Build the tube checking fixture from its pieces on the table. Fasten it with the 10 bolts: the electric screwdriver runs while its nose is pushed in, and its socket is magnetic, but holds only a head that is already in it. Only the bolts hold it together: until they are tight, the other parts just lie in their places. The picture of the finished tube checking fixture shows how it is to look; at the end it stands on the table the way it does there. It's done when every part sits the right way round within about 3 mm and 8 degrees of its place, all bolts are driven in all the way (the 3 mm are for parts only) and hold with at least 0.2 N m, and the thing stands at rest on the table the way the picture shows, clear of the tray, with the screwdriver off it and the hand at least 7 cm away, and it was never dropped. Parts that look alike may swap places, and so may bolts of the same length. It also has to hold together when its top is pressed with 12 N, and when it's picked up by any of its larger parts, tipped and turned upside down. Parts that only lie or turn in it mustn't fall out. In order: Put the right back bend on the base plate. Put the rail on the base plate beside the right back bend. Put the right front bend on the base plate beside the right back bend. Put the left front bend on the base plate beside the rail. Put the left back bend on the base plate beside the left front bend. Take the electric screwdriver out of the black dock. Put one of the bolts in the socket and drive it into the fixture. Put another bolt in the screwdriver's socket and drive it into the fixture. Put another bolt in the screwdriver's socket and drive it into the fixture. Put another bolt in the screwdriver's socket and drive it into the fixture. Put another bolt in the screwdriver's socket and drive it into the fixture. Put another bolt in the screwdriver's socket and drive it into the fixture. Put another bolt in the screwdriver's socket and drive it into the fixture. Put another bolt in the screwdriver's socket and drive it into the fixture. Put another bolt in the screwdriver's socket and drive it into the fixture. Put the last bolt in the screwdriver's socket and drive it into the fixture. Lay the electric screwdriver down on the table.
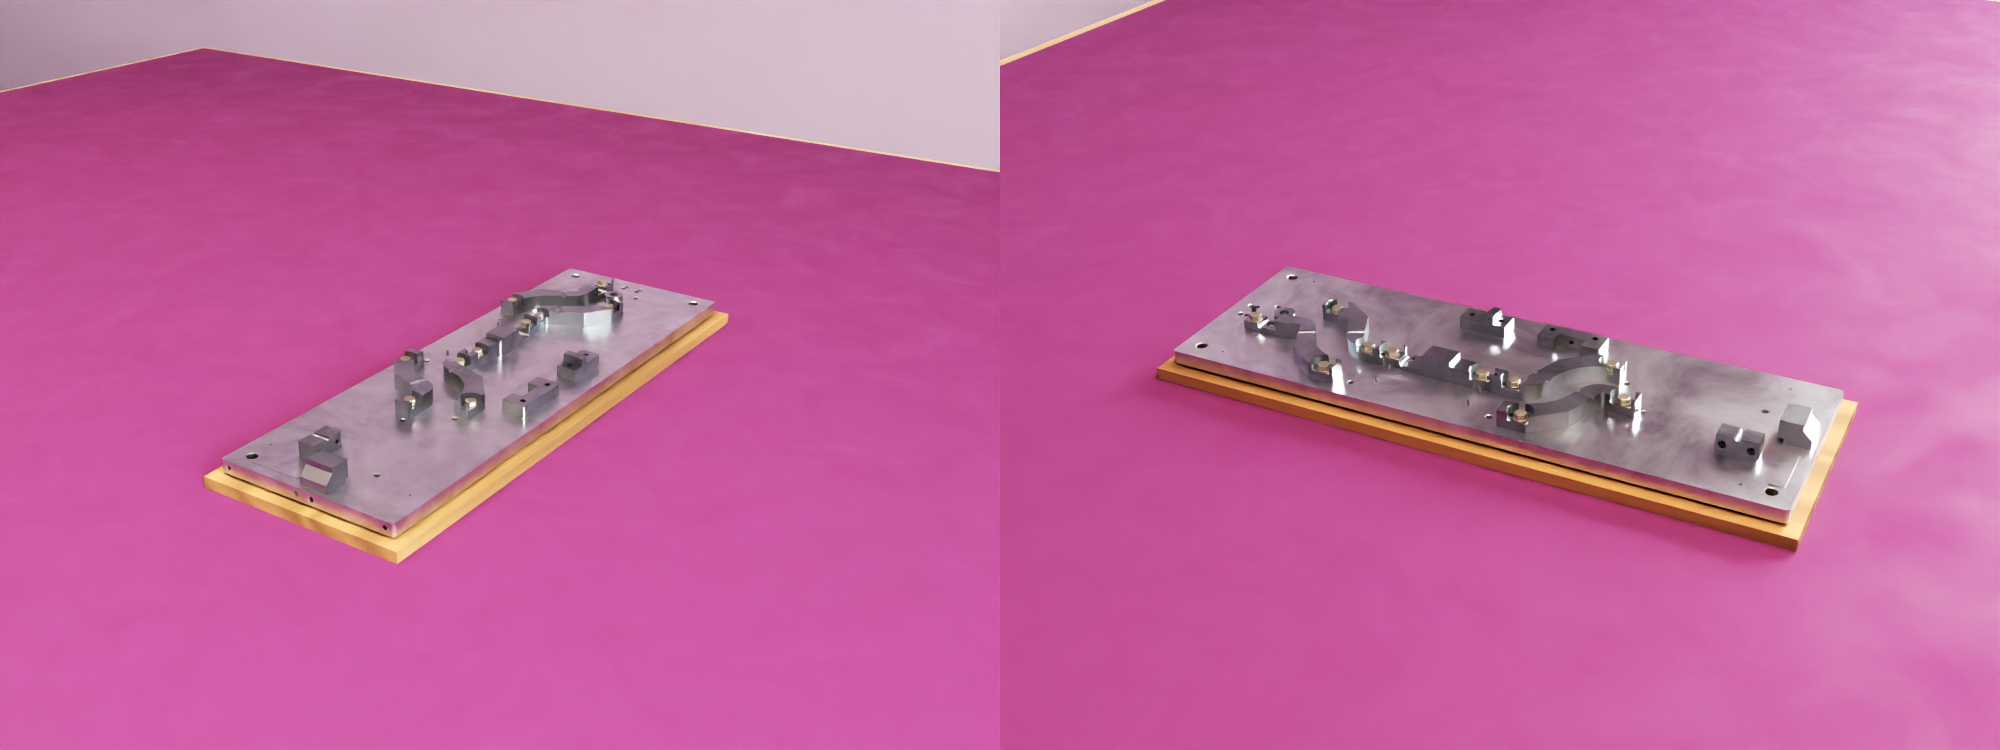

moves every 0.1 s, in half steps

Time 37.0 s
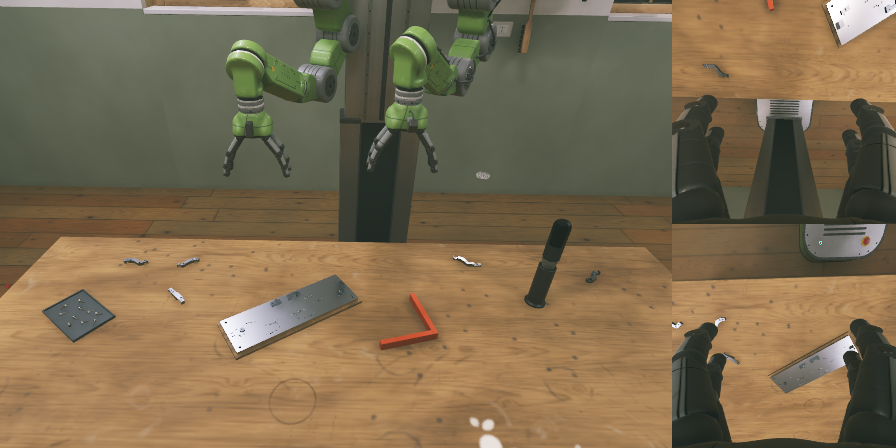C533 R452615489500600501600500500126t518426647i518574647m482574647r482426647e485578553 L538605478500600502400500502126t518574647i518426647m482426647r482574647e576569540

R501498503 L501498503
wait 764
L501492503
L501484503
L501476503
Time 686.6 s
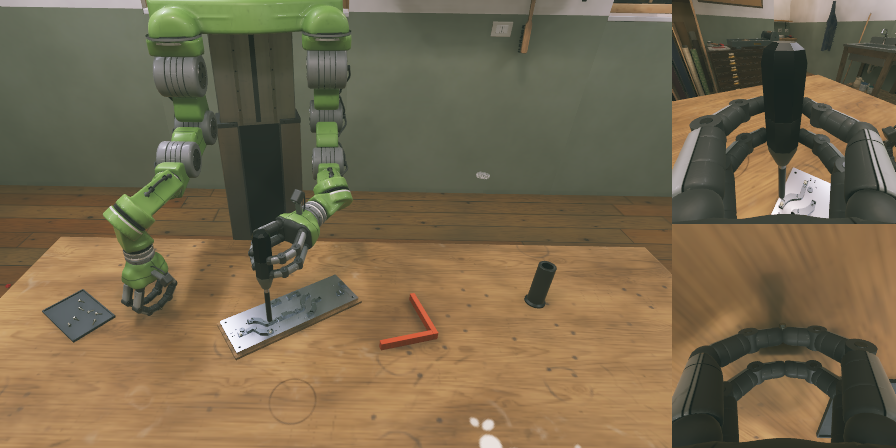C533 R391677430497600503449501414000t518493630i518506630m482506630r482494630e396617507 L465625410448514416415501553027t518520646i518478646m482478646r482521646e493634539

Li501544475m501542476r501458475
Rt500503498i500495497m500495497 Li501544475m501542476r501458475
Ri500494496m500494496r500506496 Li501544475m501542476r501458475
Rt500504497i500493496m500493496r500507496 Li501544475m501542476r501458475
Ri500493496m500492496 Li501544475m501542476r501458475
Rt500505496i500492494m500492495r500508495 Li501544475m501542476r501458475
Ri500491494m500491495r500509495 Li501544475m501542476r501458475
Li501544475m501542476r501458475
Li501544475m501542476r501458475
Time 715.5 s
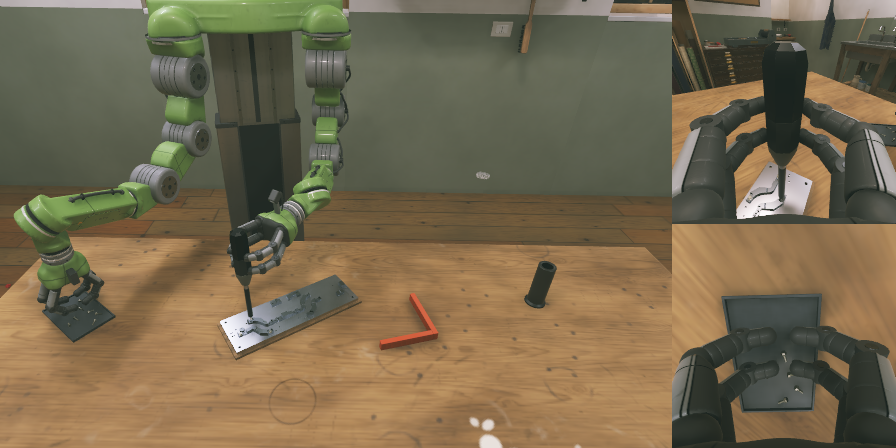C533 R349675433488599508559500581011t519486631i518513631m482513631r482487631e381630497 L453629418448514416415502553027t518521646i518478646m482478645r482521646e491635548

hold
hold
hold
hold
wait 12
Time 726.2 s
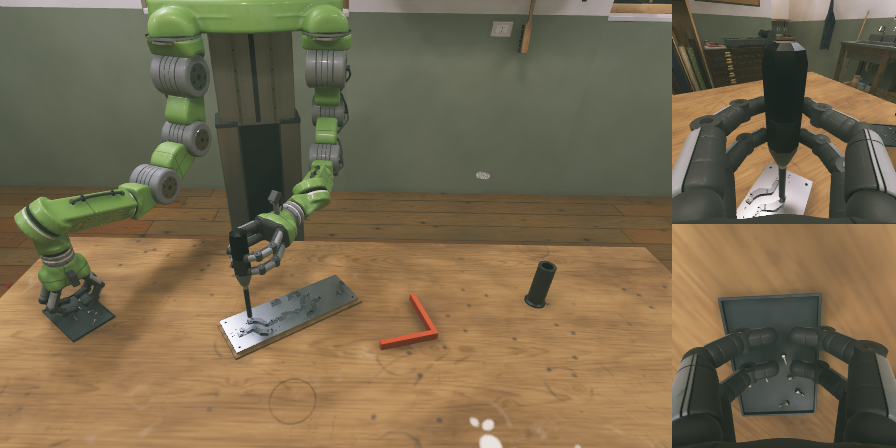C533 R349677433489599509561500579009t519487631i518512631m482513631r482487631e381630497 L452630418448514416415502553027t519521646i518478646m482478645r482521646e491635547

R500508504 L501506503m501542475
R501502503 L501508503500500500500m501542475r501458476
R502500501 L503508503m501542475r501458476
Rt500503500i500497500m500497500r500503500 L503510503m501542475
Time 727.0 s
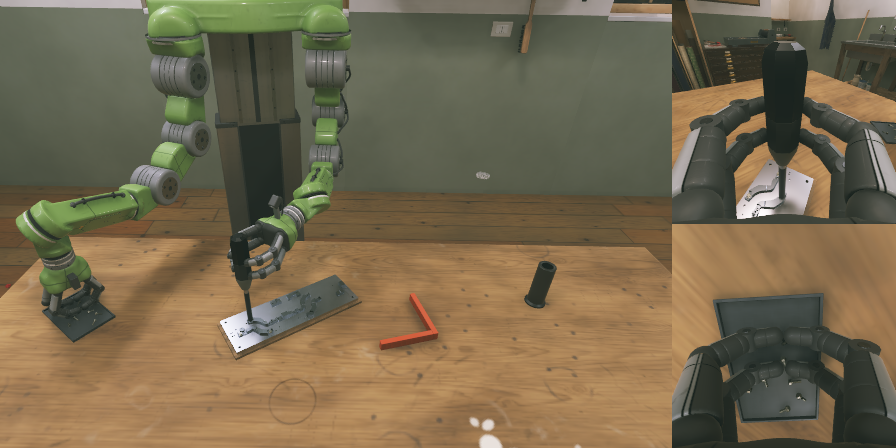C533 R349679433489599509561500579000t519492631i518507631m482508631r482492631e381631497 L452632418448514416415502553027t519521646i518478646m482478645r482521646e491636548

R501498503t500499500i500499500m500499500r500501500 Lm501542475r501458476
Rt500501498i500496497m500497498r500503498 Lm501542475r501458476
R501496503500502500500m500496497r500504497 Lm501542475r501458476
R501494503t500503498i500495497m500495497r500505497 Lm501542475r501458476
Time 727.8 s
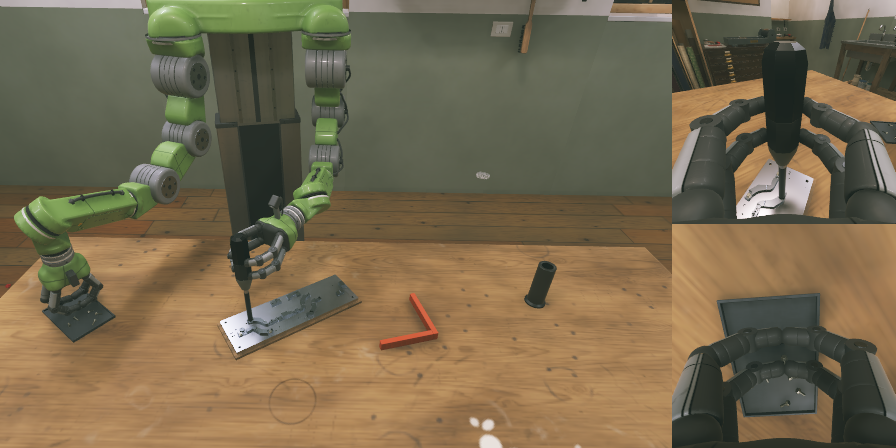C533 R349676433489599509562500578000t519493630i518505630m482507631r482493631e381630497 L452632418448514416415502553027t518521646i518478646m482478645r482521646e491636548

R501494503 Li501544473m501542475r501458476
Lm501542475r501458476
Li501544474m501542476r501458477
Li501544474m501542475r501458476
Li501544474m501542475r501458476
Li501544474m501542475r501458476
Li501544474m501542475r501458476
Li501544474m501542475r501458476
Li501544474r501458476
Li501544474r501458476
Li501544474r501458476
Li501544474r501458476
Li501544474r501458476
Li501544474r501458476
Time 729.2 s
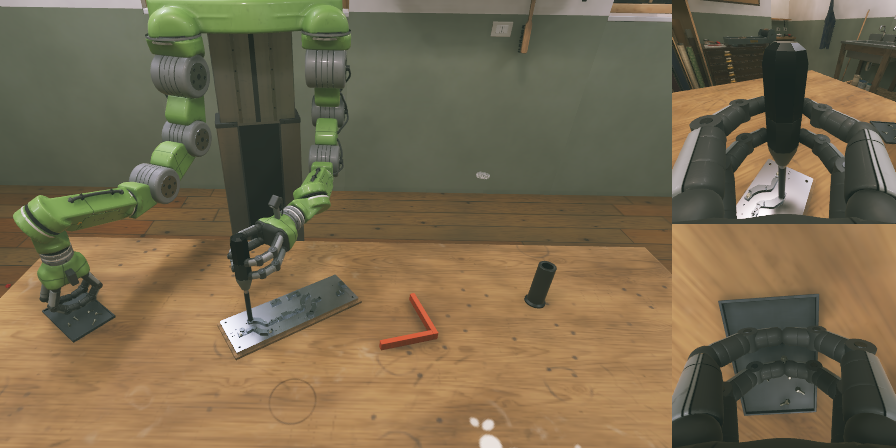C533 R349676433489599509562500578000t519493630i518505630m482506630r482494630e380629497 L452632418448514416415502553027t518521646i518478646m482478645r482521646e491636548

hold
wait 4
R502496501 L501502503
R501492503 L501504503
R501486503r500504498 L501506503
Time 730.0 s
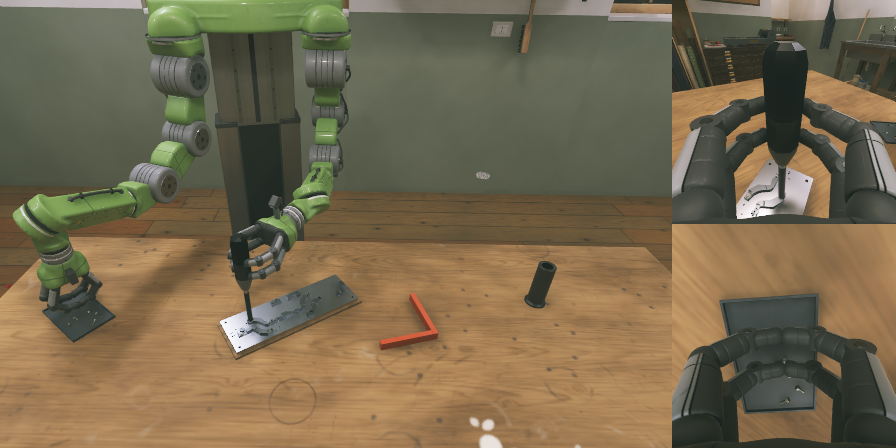C533 R349675433489599509562500578000t519493630i518505630m482506630r482494630e380629497 L452633418448514416415502553027t518521646i518478646m482478645r482521646e491636548

R504482502499504502500m500496498 L501508503t501470485
R506480501497508501500 L502510501
R511478501498514499500 L502510501m500542476
R513480501498518499500 L502510501t500470485
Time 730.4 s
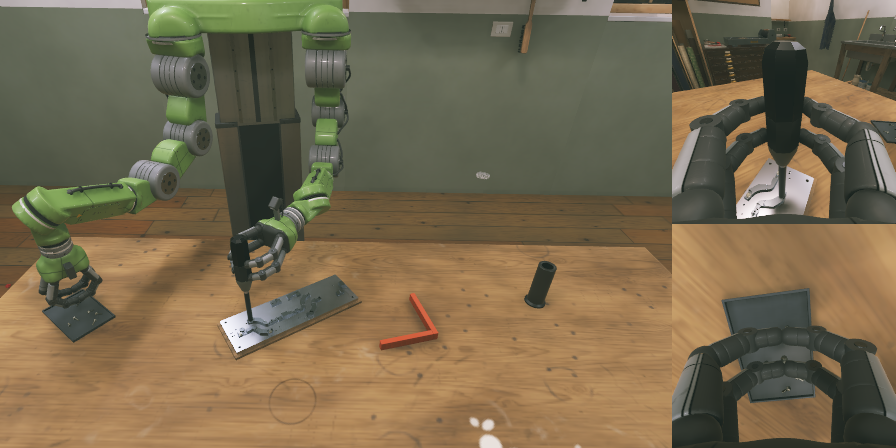C533 R351671433489599508568501573000t519493630i518505630m482506630r482494630e381627497 L452633418448513416415502553027t519521646i518478646m482478645r482521646e491636548

R515482500497524501500 L501510503
R518486499496530500500
R521492498496532500500
R522498499496534500500
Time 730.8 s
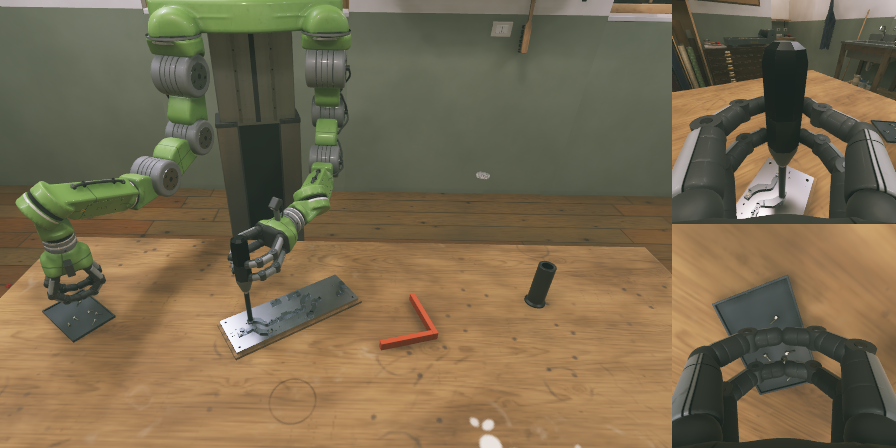C533 R355669432491599507583504556000t519493630i518505630m482506630r482494630e382625497 L452634418448513416415502553027t519521646i518478646m482478645r482521646e491636548

R522500499496536500500 L502510501
R523500497496538500500
R523500497496536500500
R523498497496536500500
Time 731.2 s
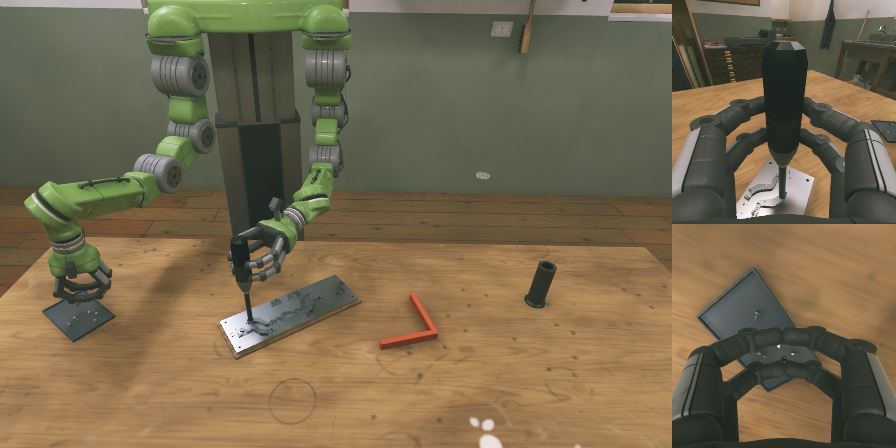C533 R360669431492600506595505531000t519493630i518505630m482506630r482494630e384623498 L452634418448513416415502553027t519521646i518478646m482478645r482521646e491636547

R522498499496536500500
R522500499496536498500 L501510503i501544474m501542476r501458476
R522498499496536498500 Li501544474m501542476r501458476
R522498499496536498500 L501510503i501544474m501542476r501458476
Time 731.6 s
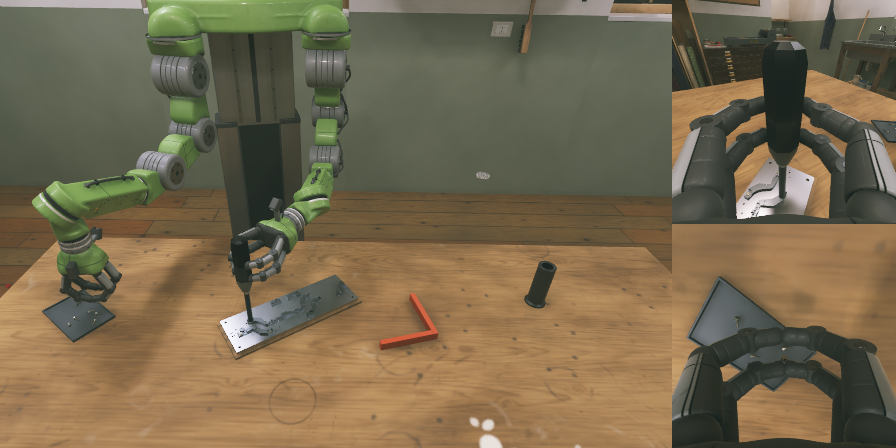C533 R365669430495600505600505504000t519493630i518505630m482506630r482494630e385622500 L452634418448513416415502553027t519521646i518478646m482478645r482521646e491636548

R522498499496536500500 Li501544474m501542476r501458476
R522498499496536500500 L501510503i501544474m501542476r501458476
R522500499496536498500 Li501544474m501542476r501458476
R523498497496536498500 L501510503i501544474m501542476r501458476
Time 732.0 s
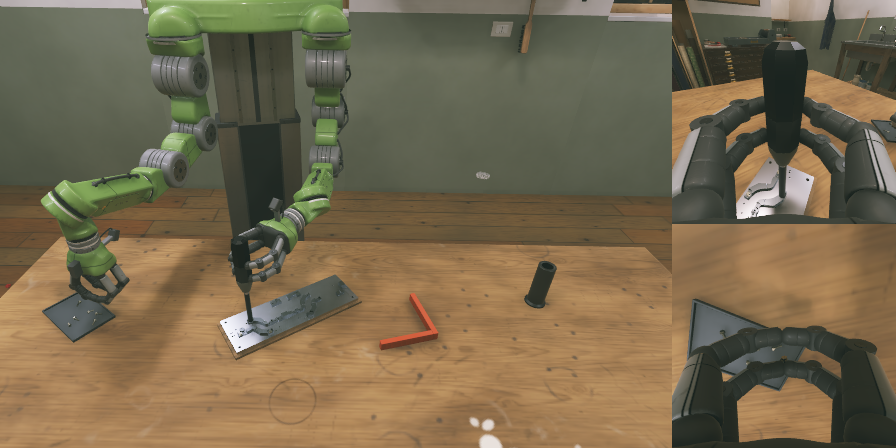C533 R369669429496600503597504476000t519493630i518505630m482506630r482494630e387621501 L453634418448513416415502553027t519521646i518478646m482478645r482521646e491636548

R522498499498536499500 Li501544474m501542476r501458476
R522498499499536497500 Li501544474m501542476r501458476
R522498499497536497500 L501510503i501544474m501542476r501458476
R522500499496536498500 Li501544474m501542476r501458476
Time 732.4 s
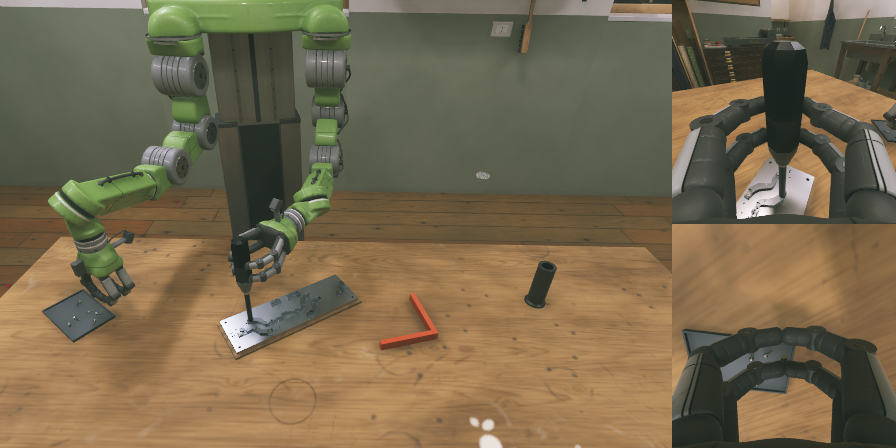C533 R374669428499600502587502451000t519493630i518505630m482506630r482494630e388619502 L453634418448513416415502553027t519521646i518478646m482478645r482521646e491636548

R522500499496536498500 Li501544474m501542476r501458476
R522500499498536499500 Li501544474m501542476r501458476
R522498499499538497500 Li501544474m501542476r501458476
R522500499499536497500 Li501544474m501542476r501458476
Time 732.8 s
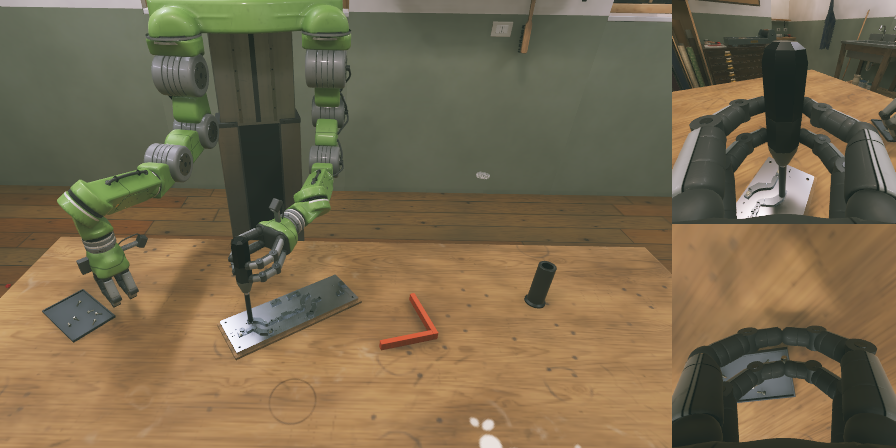C533 R378669427501600501570501428000t519493630i518505630m482506630r482494630e390618503 L453634418448513416415502553027t519521646i518478646m482478645r482521646e491636548

R522500499499536497500 Lt499470485i501544474m501542476r501458476
R522500499499536497500 L500510504i501544474m501542476r501458476
R522500499497536497500 Li501543475m501541477r501457475
R522500499497536497500 Li501541477m501539479r501456474
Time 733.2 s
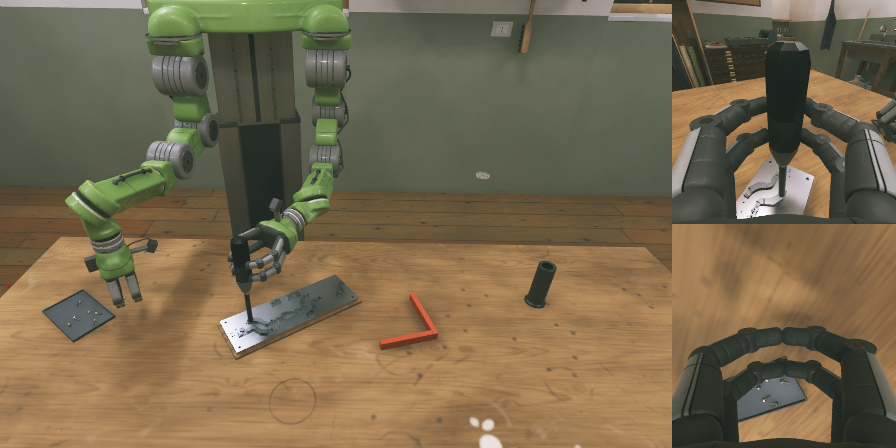C533 R383669426503600500548498412000t519493630i518505630m482506630r482494630e391616504 L453634418448513415415502552027t518522646i518479645m482479645r482522646e491636548

R522498499499536497500 Li501541476m501540478r501456474
R523498497499536497500e506500501 Li501542476m501540478r501457474
R522498499499536497500 Li501542476m501540477r501457474
R522498499499536497500 Li501542476m501540478r501457474
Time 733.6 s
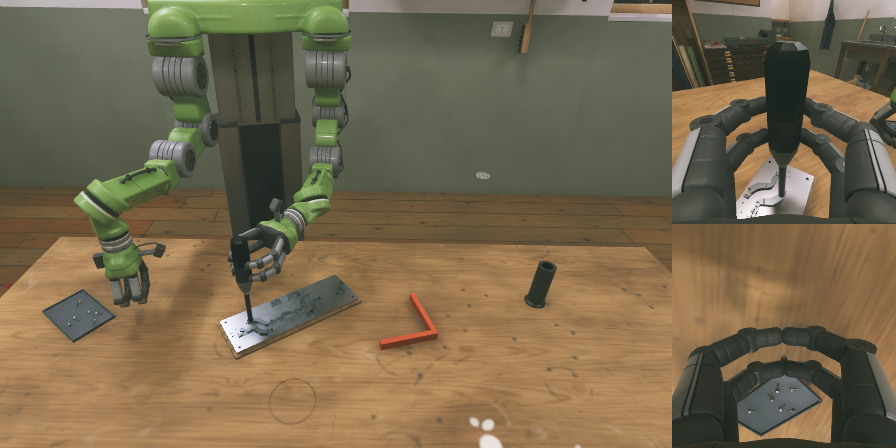C533 R387669426504600498522497402000t519493630i518505630m482506630r482494630e392616505 L452634418448513416415502553027t518522646i518479645m482479645r482522646e491637548

R522498499500536496500 Li501542476m501540478r501457475
R522498499500536496500 Li501542476m501540478r501457475
R522500499502536496500e505504502 Li501542476m501540478r501457474
R522498499502536496500 Li501542476m501540478r501457474
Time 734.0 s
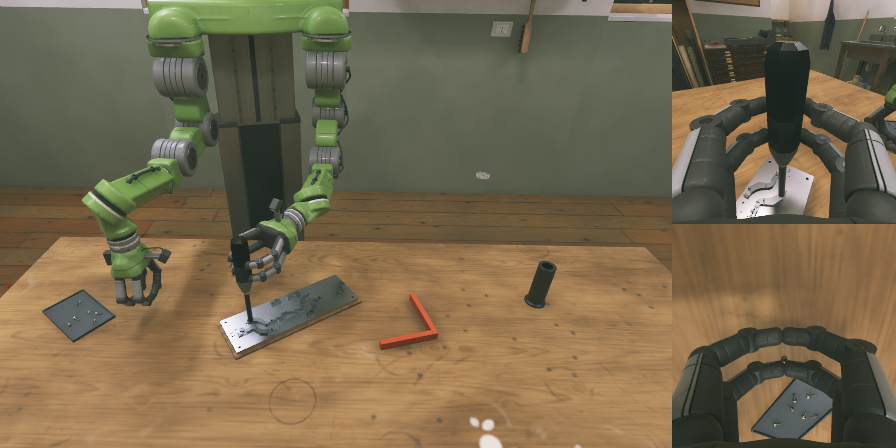C533 R391669426507600497494498400000t519493630i518505630m482506630r482494630e393615506 L453634418448513416415502553027t518522646i518479645m482479645r482522646e491637548

R521498498500536496500e505506502 Li501542476m501540478r501457474
R521498498499536497500 Li501542476m501540478r501457474e500492500
R522502501502536496500e505506502 Li501542476m501540478r501457474
R522504499500534496500 Lt500468484i501542476m501540478r501457474
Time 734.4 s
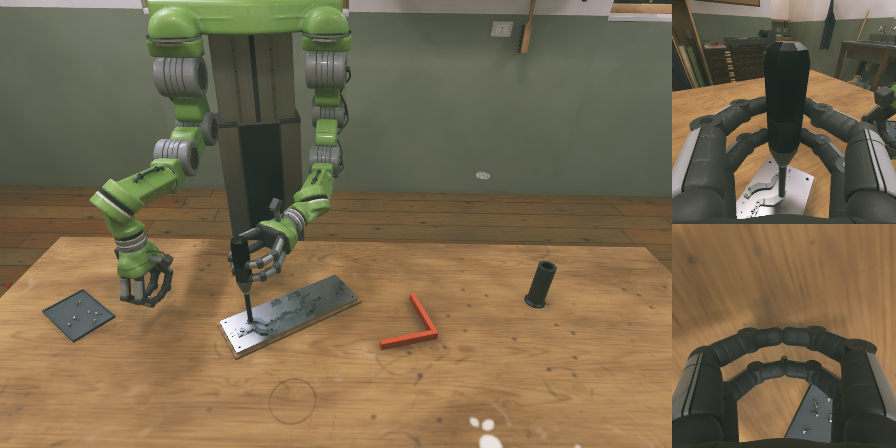C533 R395669426508600496467499406000t519493630i518505630m482506630r482494630e395616506 L453634418448513416415502553027t518522646i518479645m482479645r482522646e491637548

R520512500500530496500 Li501542476m501540478r501457474
R516514499499524497500 Li501542476m501540478r501457474
R511522501501520498500 Li501542476m501540478r501457474
R509526500501514498500 Li501542476m501540478r501457474
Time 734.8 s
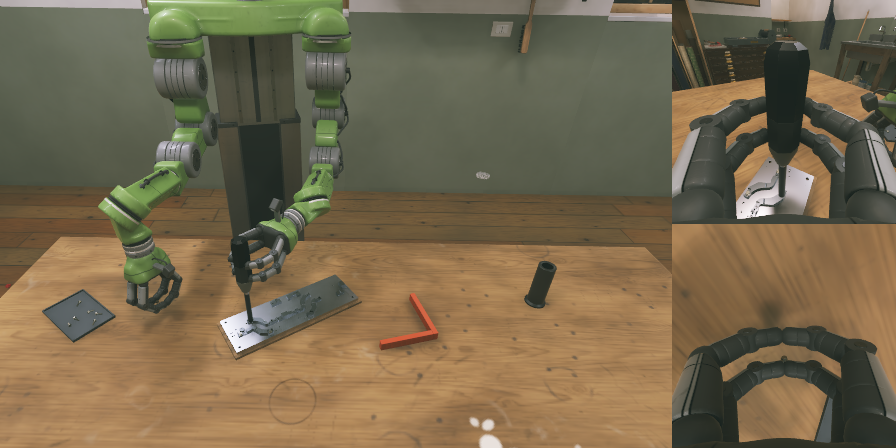C533 R398673425510599495451500413000t519493630i518505630m482506630r482494630e395617507 L453634418448513416415502553027t518522646i518479645m482479645r482522646e491637548

R506528501501508498500 Li501542476m501540478r501457474
R504526502500504500500 Li501542476m501540478r501457474
R500520500 Lm501540478r501457474
R500514500 Lm501540478r501457474
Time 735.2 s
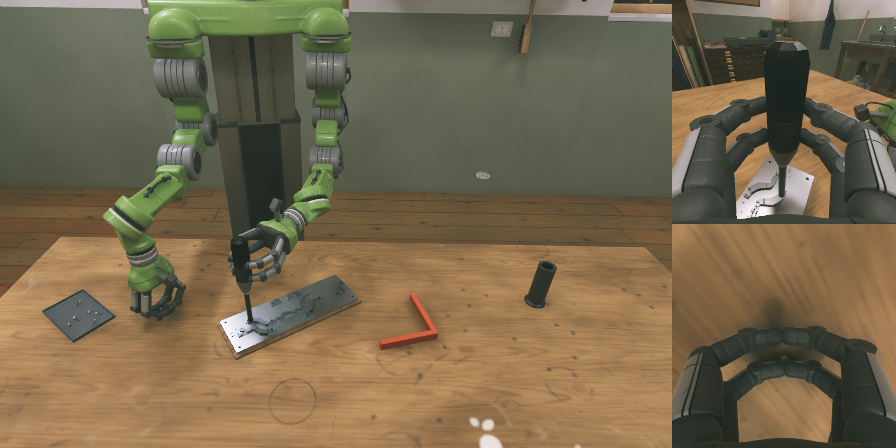C533 R398678425510599495449500414000t519493630i518505630m482506630r482494630e396619507 L453634418448513416415502553027t518522646i518479645m482479645r482522646e491637548

R500508500 Li501542477m501540478r501457474
Li501542477m501540478r501457474
Lr501457474
Ri500497498m500497498 Li501542476m501540478r501457474
R499500502t500500499i500500499m500500499r500500499 Li501542476r501457474
Rt500496500i500505500m500505500r500495500 Li501542476r501457474
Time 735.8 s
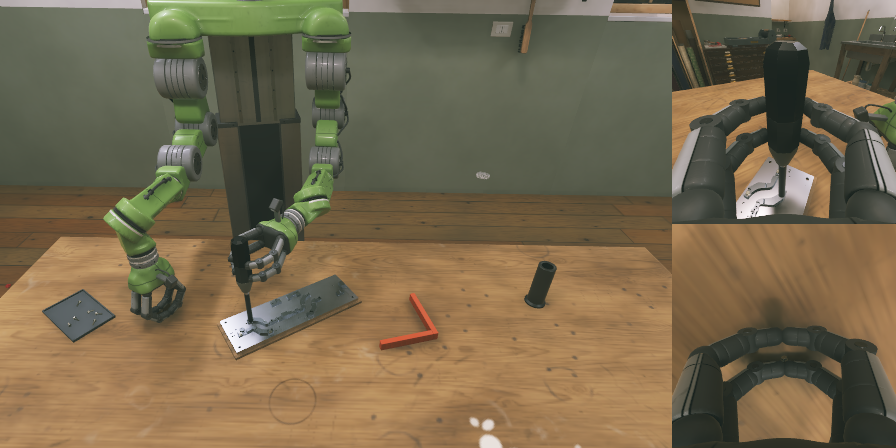C533 R398679425510599494449500414000t519492630i518506630m482506630r482494630e396620507 L453634418448513416415502553027t518521646i518478645m482479645r482522646e491637548

Rt500494500i500508500m500508500r500493500 Li501542476r501457474
Rt500495501i500507501r500493501 Li501542476r501457474
Li501542476r501457474
Li501542476m501540478r501457474
Li501542476m501540478
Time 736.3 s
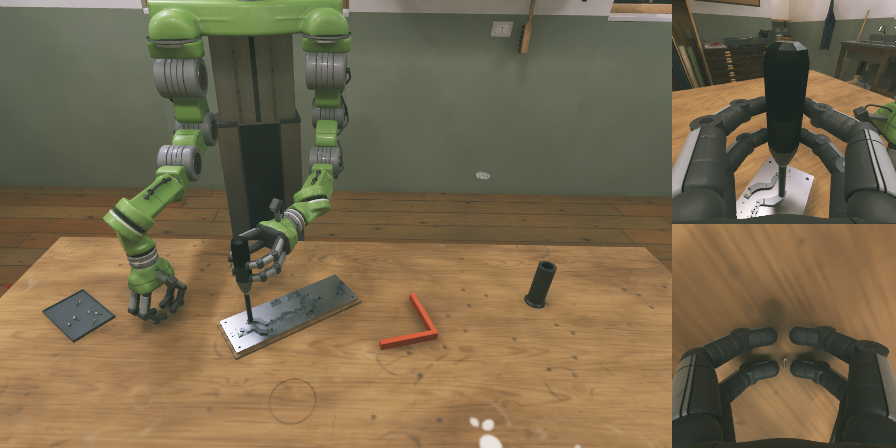C533 R398679425510599494449500414010t519487631i518513631m482514630r482487631e395620507 L453634418448513416415502553027t518521646i518478645m482479645r482522646e491637548

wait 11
Li501542477
Lm501540479
hold
Lt500468483
hold
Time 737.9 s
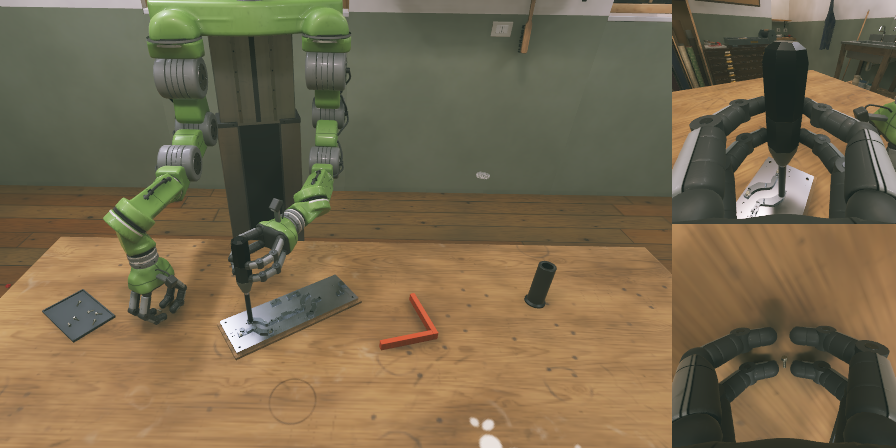C533 R398679425510599494449500414010t519487631i518513631m482514630r482487631e395620507 L453634418448513416415502553027t518521646i518478646m482478645r482521646e491637548

Lt500469484i500543476m500541478
hold
hold
hold
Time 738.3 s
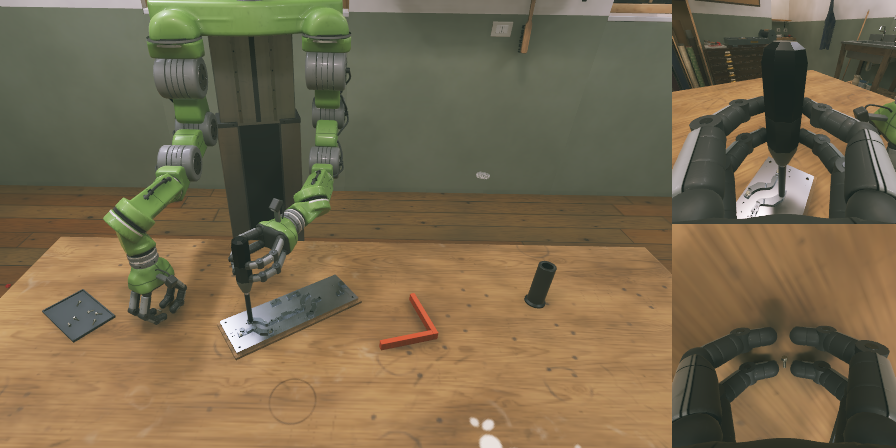C533 R398679425510599494449500414010t519487631i518513631m482514630r482487631e395620507 L453634418448513416415502553027t518521646i518478646m482478646r482521646e491637548

hold
hold
hold
hold
Lm500542477
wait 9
Rt500499500i500501500r500499500 L499508502
R499494502 L499504502
R496492505501500503500 L501500503
R484492510505500509500 L502494501
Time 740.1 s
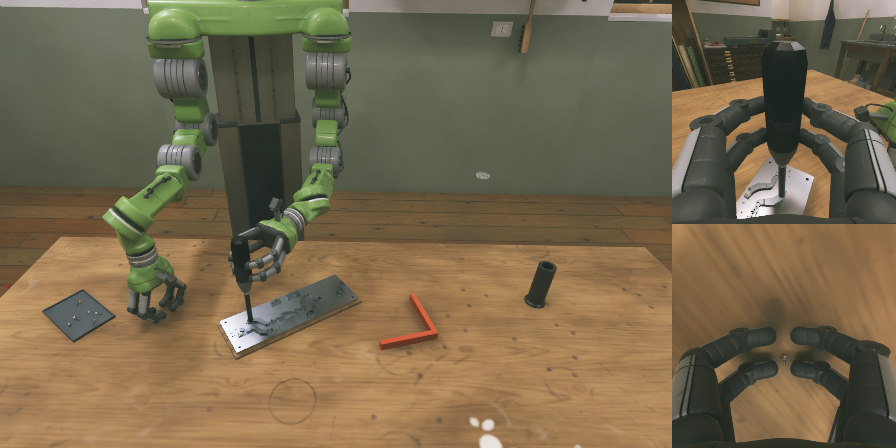C533 R398679426509599495449500414012t519486631i518514631m482514630r482486631e395619508 L453634418448513416415502553027t518521646i518478646m482478646r482521646e491637548

R476494518509498513500t500501500r500501500 L500488500
R474496519510498516500i500499500 L499482502
R475502517509498515500i500498499m500499499r500502499 L499470502
R483506512505498509500i500499500m500499500r500501500 L501456503
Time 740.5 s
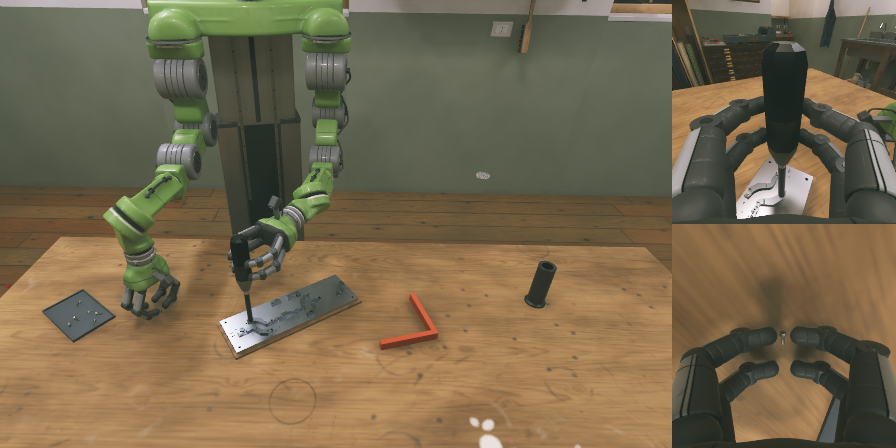C533 R392678429499600501450500413011t519487631i518513631m482514630r482487631e396618507 L452632418448514416415502553027t518521646i518478646m482478646r482521646e491636548

R491508509502498505500 L501458503
R498508505501500503500 L501472503
L502480501
R502502501
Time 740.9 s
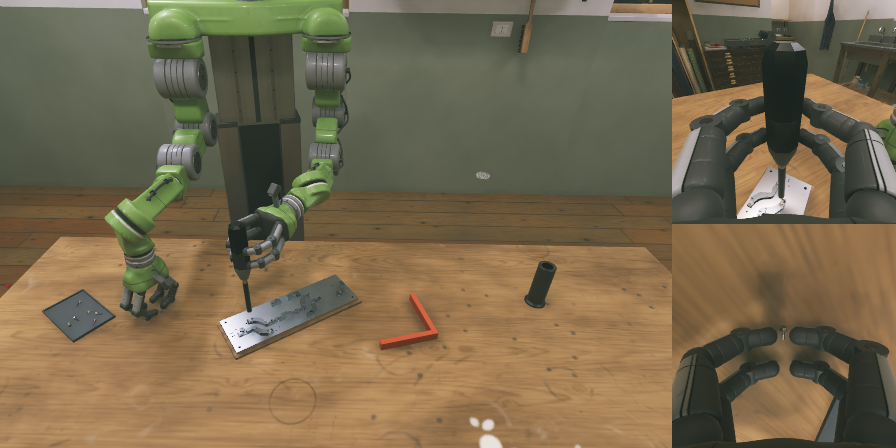C533 R391680430496600502450500413010t519487630i518513631m482513630r482487631e396619507 L452625418448514416415502553027t518521646i518478646m482478646r482521646e491634547

L501496503
hold
Li500544475
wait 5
Rt500500501
hold
hold
Rt499500501
Ri500500501
hold
hold
Ri500501501
hold
hold
Rt500499502
hold
hold
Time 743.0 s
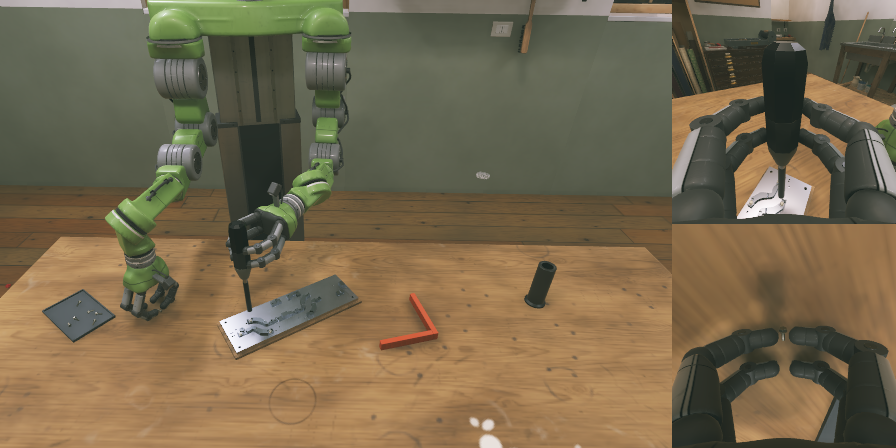C533 R391680430497600502450500413009t518488631i518513631m482513630r482487631e396619507 L453625418448514416415502553027t518521646i518478646m482478646r482521646e491634547

hold
Rt501498502
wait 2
Rt501498501
Rt500498501
hold
Rt500502500i500497500m500497500r500503500
Rt500505500i500495500m500495500r500505500
Rr500505500
Rt500504500i500495500m500495500r500505500
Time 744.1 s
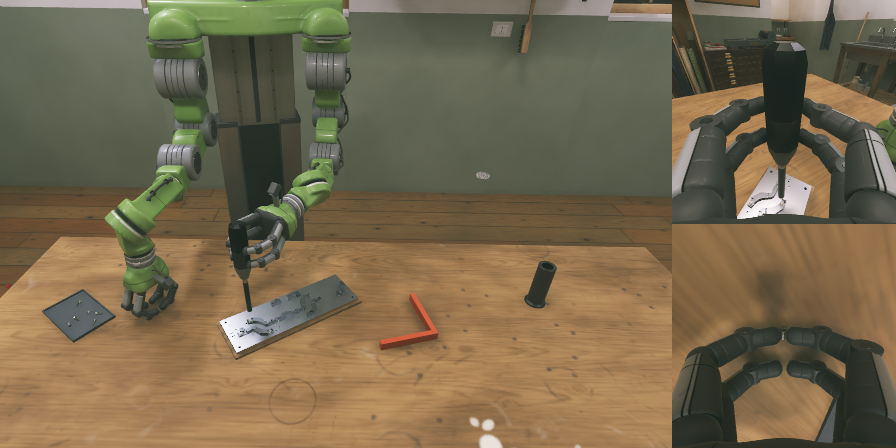C533 R391680430497600502450500413002t519491630i518509630m482509630r482491631e396619507 L453625418448514416415502553027t518521646i518478646m482478646r482521646e491634547

Rt500503500i500495500m500495500r500505500
Rt500503500
Rt500500499i500499499m500498499r500502498 Lm500542476
R501498503t500502498i500496497m500496497r500505496
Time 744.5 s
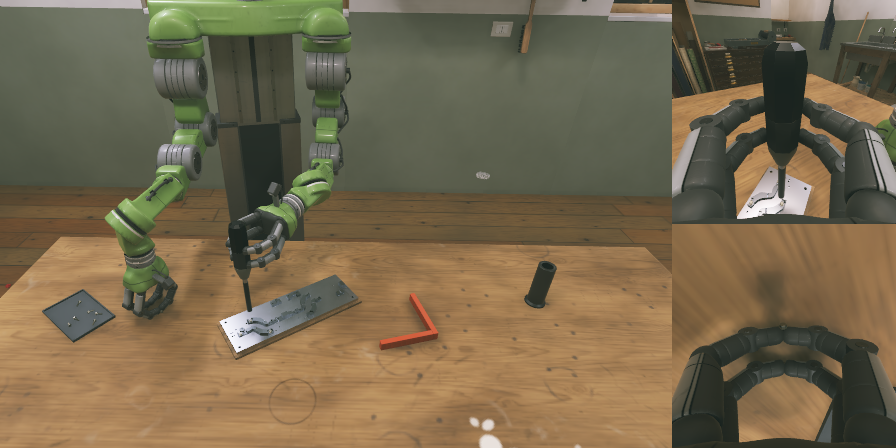C533 R391680430497600502450500413000t519493631i518507631m482507631r482494632e396619507 L453625418448514416415502553027t518521646i518478646m482478646r482521646e491634547

R501496503m500496496
R501490503t500503499i500494498m500494497r500506497
R501486503t500504498i500494497m500494497r500507496
R501486503i500493496m500493496r500508496
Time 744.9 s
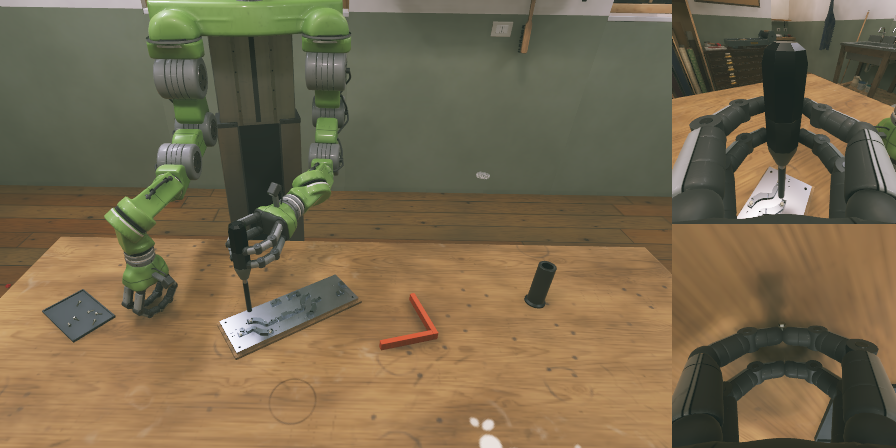C533 R391678430496600502450500413000t519493630i518506631m482506630r482494630e396618507 L453625418448514416415502553027t518521646i518478646m482478646r482521646e491634547

R501490503t500505497i500492496m500492496
Rt500506496i500491495m500491495r500509495
Ri500491494
Rr500510494
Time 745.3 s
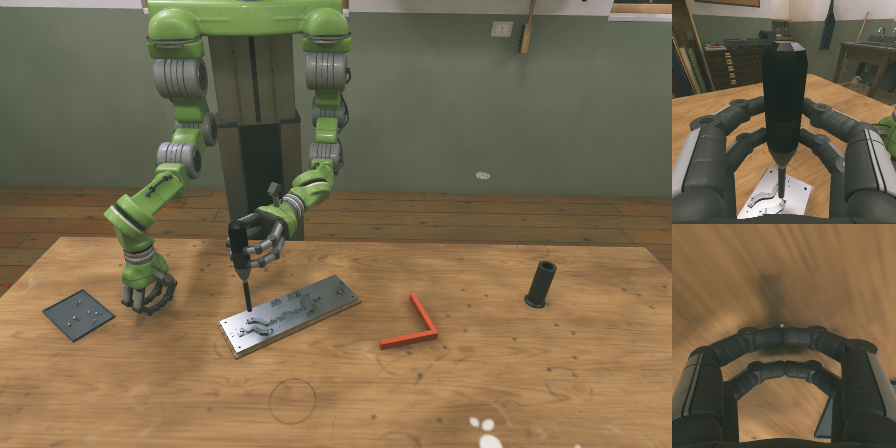C533 R391677430496600502450500413000t519493631i518506631m482506630r482494630e396618507 L453625418448514416415502553027t518521646i518478646m482478646r482521646e491634547

hold
Lr500458475
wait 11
Lt501470485
hold
hold
Lt500470485
hold
hold
hold
hold
hold
hold
hold
hold
R499496502 L499496502
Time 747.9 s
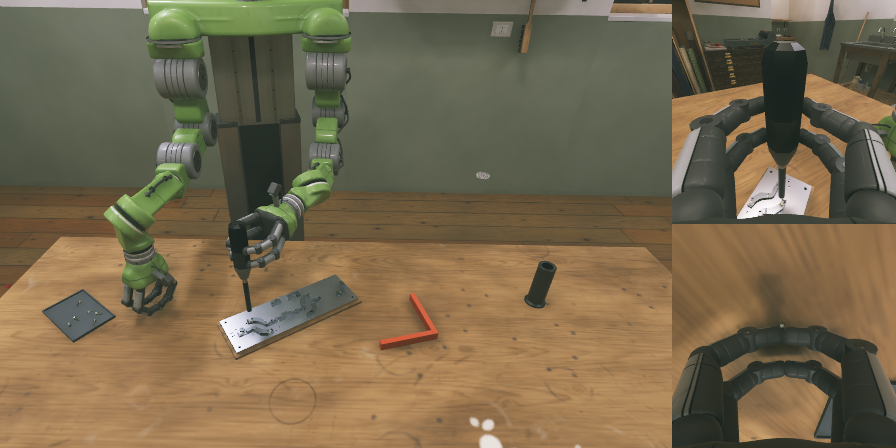C533 R391677430496600502450500413000t519493631i518506631m482506630r482494630e396618507 L452625418448514416415502553027t518521646i518478646m482478646r482521646e491634547

R499496502499500497500 L492494503502502501500
R501496503496500494500 L480492504501504503500
R501496503492500490500 L467488509502506505500
R499496502490500484500e492516514 L455484512503508508500
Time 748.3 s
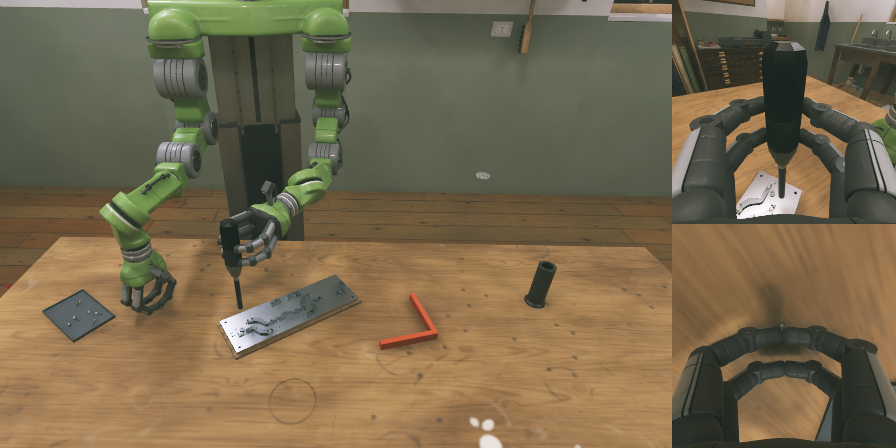C533 R391677429503600498450500413000t519493631i518506631m482506630r482494630e395618509 L447624418445514418417498556027t518521646i518478646m482478646r482521646e490633546

R499494502487500481500 L439480514505510509500
R501492503486500478500e490520522 L428478513506512511500
R501490503484500473500 L415470514505514513500e485482480
R501492503483500470500 L407472517507516514500
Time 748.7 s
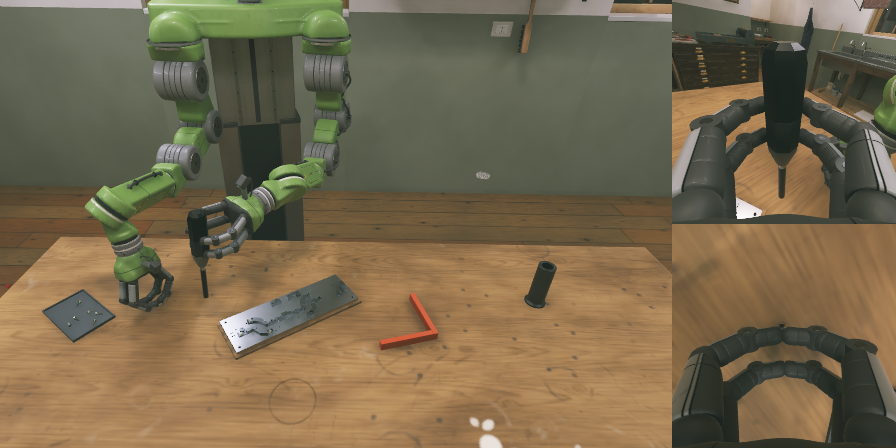C533 R392675429521597488450500413000t519493631i518506630m482506630r482494630e393622514 L430619421436512424423489563027t518521646i518478646m482478646r482521646e488632543

R501492503481500469500 L407472517507516514500
R501496503481502469500 L415484518505514513500
R500492500481502469500 L429486516503512512500
R501490503479500469500 L442494511504510511500
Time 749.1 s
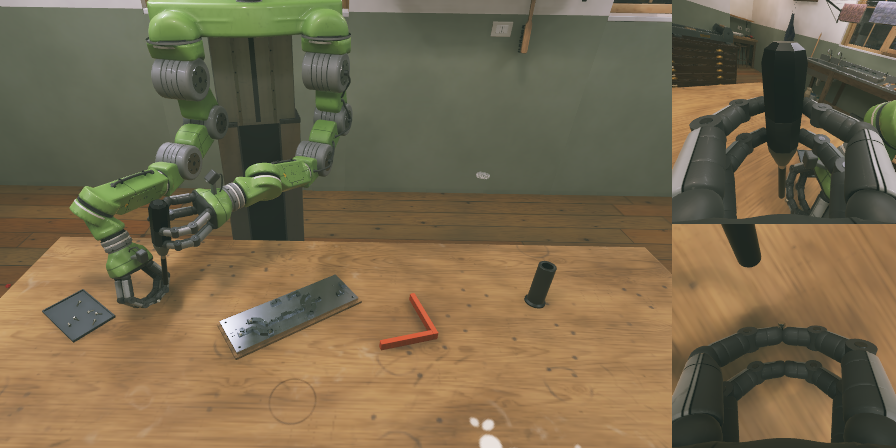C533 R393674428542587475449499414000t519493630i518506630m482506630r482494630e391624519 L412616423428508431431479569027t518521646i518478646m482478646r482521646e484630538

R502492505479500469500 L457500507503508508500
R501494503481500469500 L473504507502506505500
R502494501481500469500 L486508507
R502492501481500469500 L496508505
